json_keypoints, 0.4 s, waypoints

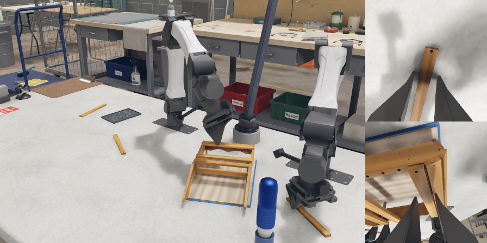R 203 9 78, -22 45 -87, -90 -44 0, 26. L 286 333 13, 0 0 -100, -85 53 0, 34. Camera 1151 657 618, -71 -59 -38, -64 77 -2
{"right": {"points": [229.1, -44.2, 181.9, 223.8, 19.5, 77.8, 182.7, -0.6, 77.7]}, "left": {"points": [285.9, 332.5, 132.7, 263.3, 347.0, 12.7, 308.8, 318.3, 12.8]}}

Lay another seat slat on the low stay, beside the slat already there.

{"right": {"points": [228.8, -44.5, 182.7, 225.3, 19.8, 78.4, 180.2, -2.0, 78.5]}, "left": {"points": [284.9, 332.2, 139.9, 266.2, 347.9, 19.3, 312.0, 319.1, 20.6]}}
